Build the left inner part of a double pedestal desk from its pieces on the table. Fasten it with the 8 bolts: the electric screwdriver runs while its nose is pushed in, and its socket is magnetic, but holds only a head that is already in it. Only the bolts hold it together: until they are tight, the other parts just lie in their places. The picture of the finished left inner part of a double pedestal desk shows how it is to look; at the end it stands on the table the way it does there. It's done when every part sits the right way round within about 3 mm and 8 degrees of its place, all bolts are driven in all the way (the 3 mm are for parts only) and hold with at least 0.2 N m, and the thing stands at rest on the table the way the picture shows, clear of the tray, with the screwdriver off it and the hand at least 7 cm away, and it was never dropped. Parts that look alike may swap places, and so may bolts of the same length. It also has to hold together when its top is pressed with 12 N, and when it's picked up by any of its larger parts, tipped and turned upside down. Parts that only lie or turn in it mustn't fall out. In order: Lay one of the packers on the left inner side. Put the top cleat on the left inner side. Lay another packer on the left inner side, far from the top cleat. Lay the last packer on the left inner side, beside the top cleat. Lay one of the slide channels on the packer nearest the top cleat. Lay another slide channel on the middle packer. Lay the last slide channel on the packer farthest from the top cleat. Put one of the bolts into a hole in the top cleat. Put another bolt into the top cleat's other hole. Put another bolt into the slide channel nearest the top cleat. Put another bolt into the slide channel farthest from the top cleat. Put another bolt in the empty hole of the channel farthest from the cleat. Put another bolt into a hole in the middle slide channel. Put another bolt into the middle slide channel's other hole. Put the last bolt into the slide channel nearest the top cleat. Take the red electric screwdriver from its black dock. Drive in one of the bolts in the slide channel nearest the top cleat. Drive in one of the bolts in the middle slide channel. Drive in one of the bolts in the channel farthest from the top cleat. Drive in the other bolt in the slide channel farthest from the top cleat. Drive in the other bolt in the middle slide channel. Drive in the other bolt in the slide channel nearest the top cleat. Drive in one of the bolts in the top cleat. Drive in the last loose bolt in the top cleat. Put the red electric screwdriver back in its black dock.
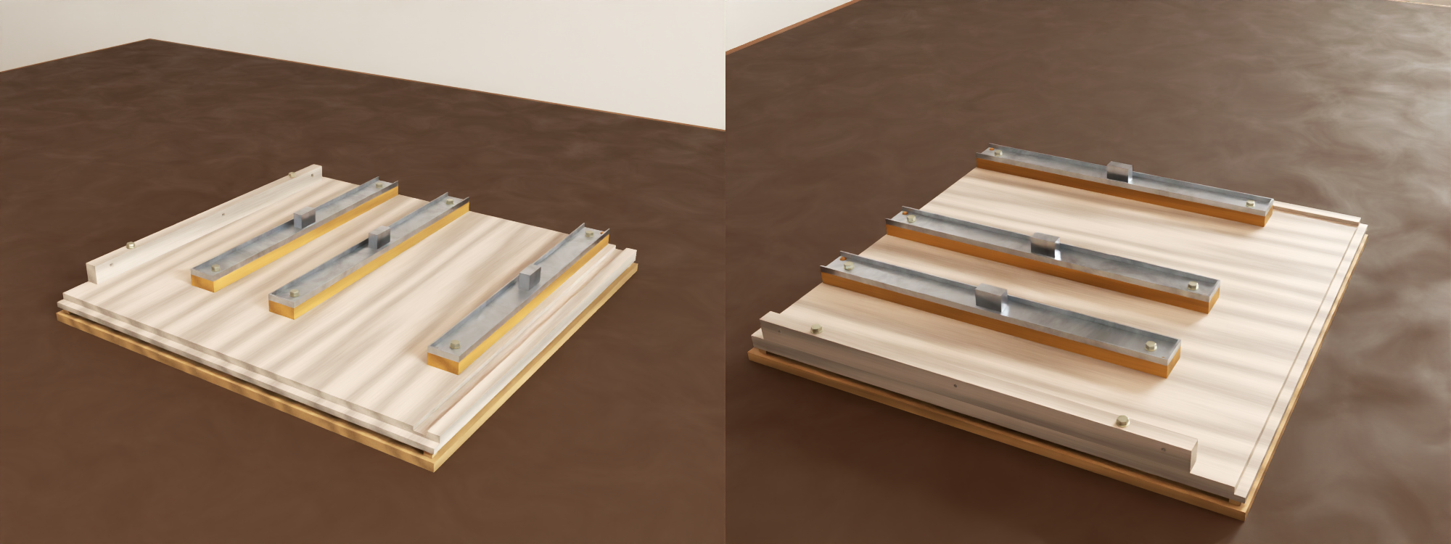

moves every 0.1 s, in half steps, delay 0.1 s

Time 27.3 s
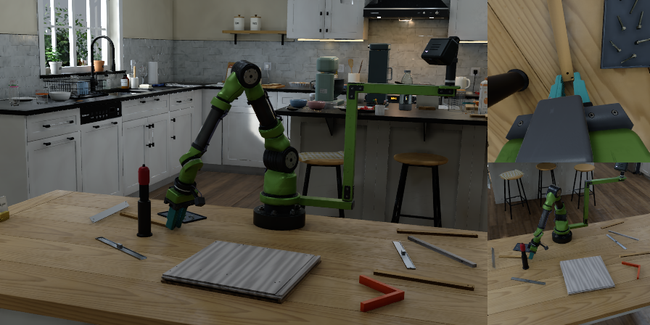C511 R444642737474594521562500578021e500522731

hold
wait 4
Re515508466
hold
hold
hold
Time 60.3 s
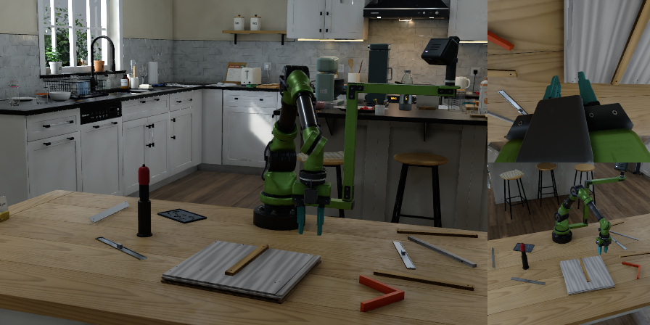C511 R548620649500600501401500516037e537524716

R603506531500484500500
R600506535500484500500
R597506537500484500500
R595504542500484500500
R593506547500484500500
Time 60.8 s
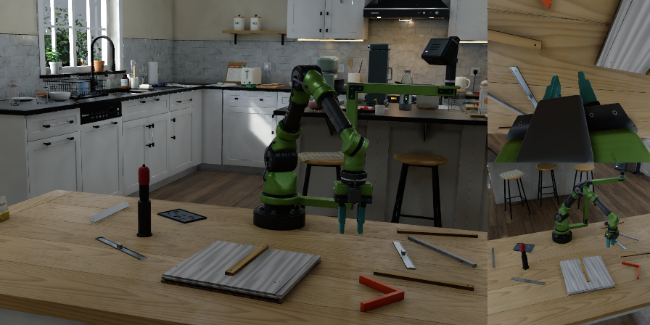C511 R572621658500600501400500502037e544524718

R590508555499484498500
R589510562501486497500
R585510564502486499500
R578510563500484500500
R574508565500484500500e518504505
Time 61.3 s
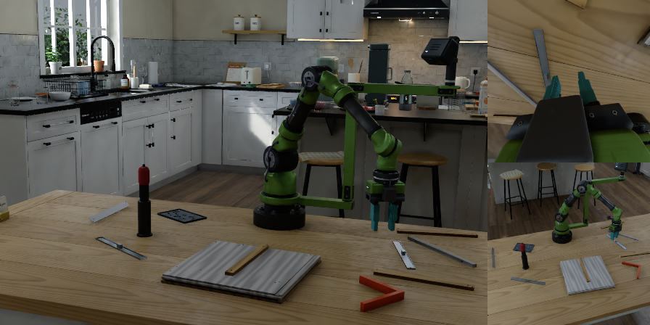C511 R598624675500600501401500486037e554524723

R571508568500484500500e509506496
R568508574500484500500e511506495
R564510581502484499500e513508494
R558512581502484499500e515510495
R552516579500484500500e518512492
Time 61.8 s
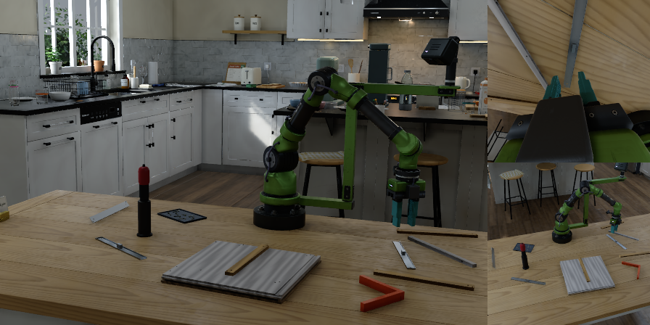C511 R617626696499600501404500471037e557526721

R546520576500486500500e518516487
R537526571500488500500e519520484
R526526556501490497500e517518483
R517522541501494497500e510516484
R509518524
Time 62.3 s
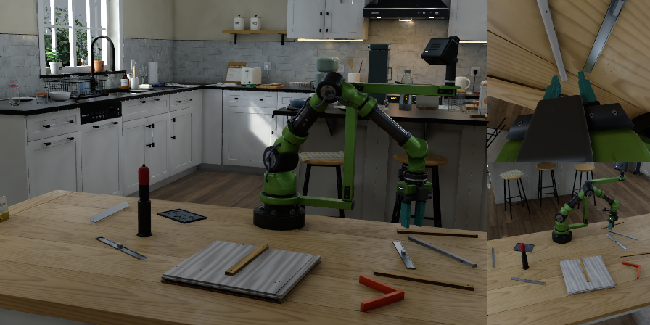C511 R626633713500600501408500461037e562531717

R503514512500498500500e505512487
R502508504
hold
R500500500
hold
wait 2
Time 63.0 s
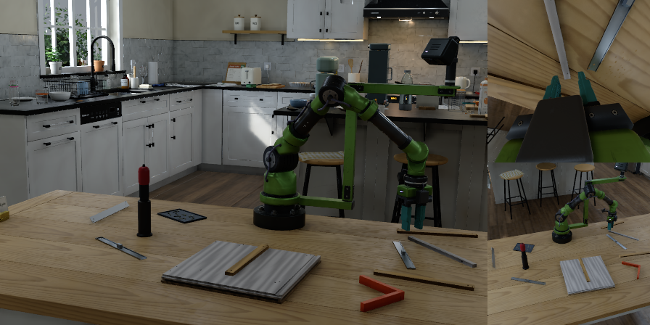C511 R626635714500600501408500460037e563533716

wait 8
R500502500500500500492
R503506501
R504512503
R506522504
R506532504
R503532501
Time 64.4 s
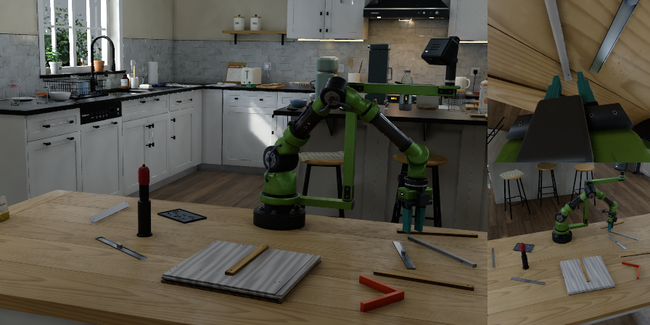C511 R627638715500600501408500460029e566535715

R500526500
R500518500
R500512500
R500508500
R500506500
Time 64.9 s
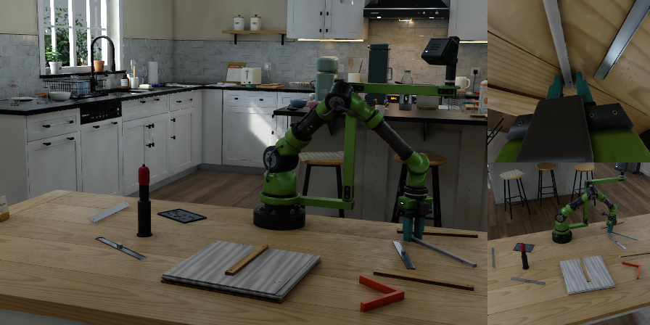C511 R627644715500600501408500460028e567537714

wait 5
R500502500
R500498500501500502472
hold
hold
hold
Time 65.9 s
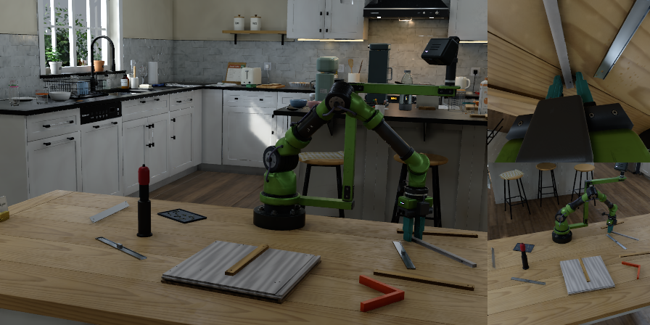C511 R627643715499600501408499460029e567537714

hold
hold
hold
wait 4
Re515482542
hold
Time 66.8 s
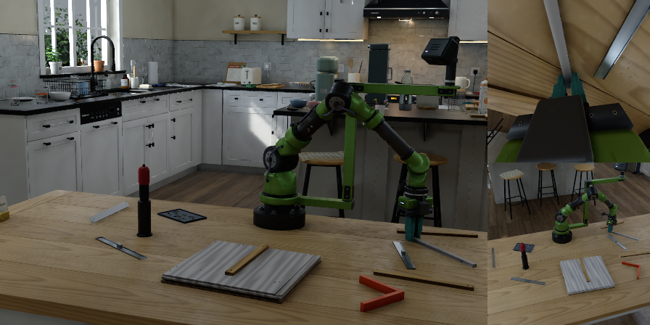C511 R627643715499600501408499460014e569536717

R500494500
R499488498
R495480498e483494492
R489470494499502503500e474492486
R476458487499504507500e468486488
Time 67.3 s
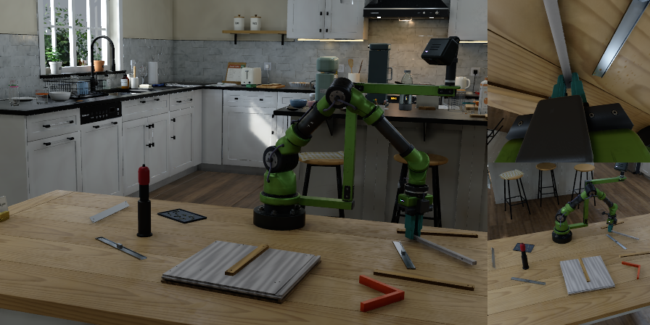C511 R626640715499600501408499460014e566533718

R466446483501506511500
R446444479500510513500
R429446476500512518500
R417454474499512522500
R413462474500514524500
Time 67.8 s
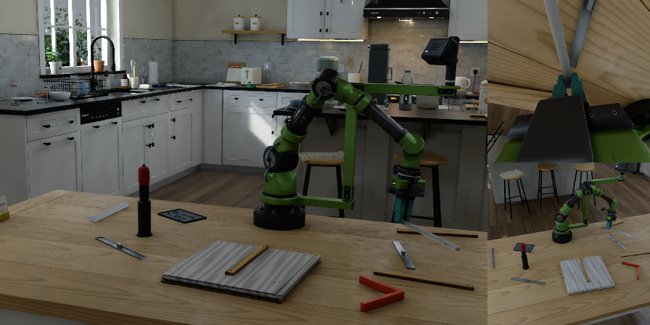C511 R612626709487599501406488468014e555525721

R409470474501516526500
R402476475500518529500
R400480474499518531500
R395484474500520533500
R395490474499520536500
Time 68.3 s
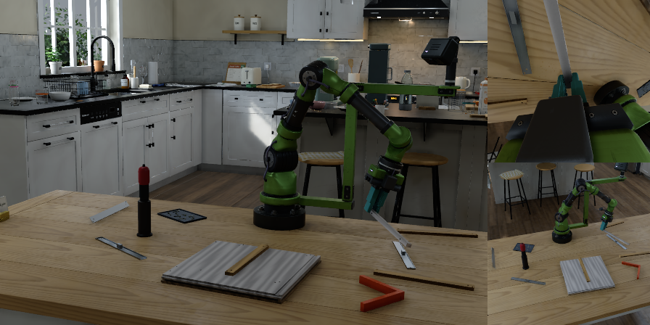C511 R587618703463593505408464483014e549521725

R401496478500522538500
R406500478501524539500
R407504475499524540500
R407510471499524540500
R409520465499524540500
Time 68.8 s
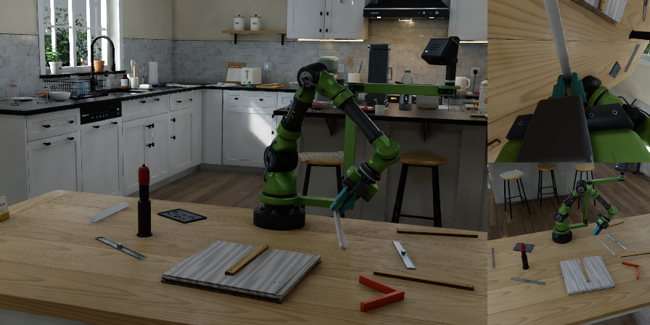C511 R560618696435574517425434502014e550525719

R416528466499522540500
R426532468500522538500
R436536470499518531500
R445540473498514525500
R459538479500510518500
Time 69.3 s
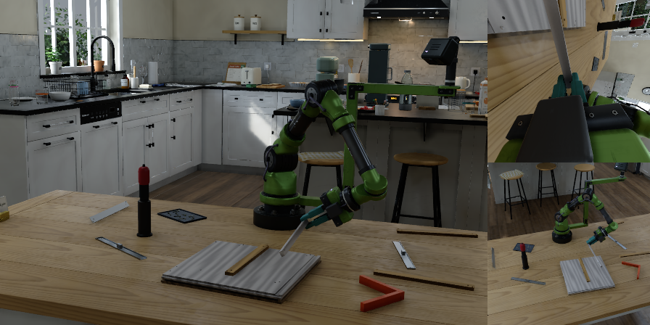C511 R539626688419549532453413514014e554538704

R472536487500508513500
R483530492499504507500
R495522498499502503500
R500514500
R502510499
